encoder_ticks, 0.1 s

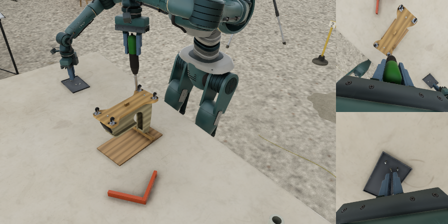R joints 63 57 -92 66 -94 62 55, 479 -451 33, 0 -1 -100, -70 -72 0, 8. L joints 106 27 -91 109 -82 96 -63, 405 76 351, 11 9 -99, 57 -82 -1, 34. Torso joints 453. Base. Camera 899 927 800, -49 -64 -60, -79 61 0
2768,2694,1003,2798,974,2753,2672,8,3249,2356,1018,3293,1120,3137,1327,34,453,0,0,2048

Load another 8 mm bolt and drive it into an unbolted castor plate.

2768,2693,1003,2798,975,2753,2671,9,3244,2358,1015,3295,1116,3132,1322,0,452,0,0,2048
